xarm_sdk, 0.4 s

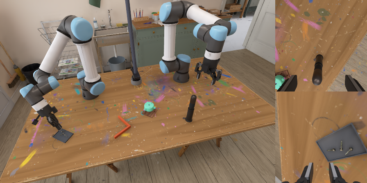R 455 -593 100, 35 35 -87, -85 -26 -45, 29. L 520 324 313, -2 0 -100, 87 50 -1, 82. Camera 1172 -193 853, -77 13 -63, 21 98 -6
right.set_servo_cartesian([455.0, -593.4, 100.1, -152.4, 12.0, -66.5])
right.set_gripper_position(291)
left.set_servo_cartesian([520.2, 324.4, 313.0, -179.3, -0.6, 119.9])
left.set_gripper_position(815)

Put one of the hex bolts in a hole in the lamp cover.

right.set_servo_cartesian([451.7, -592.4, 80.1, -154.6, 33.4, -94.6])
right.set_gripper_position(231)
left.set_servo_cartesian([520.3, 324.4, 313.0, -179.3, -0.6, 120.0])
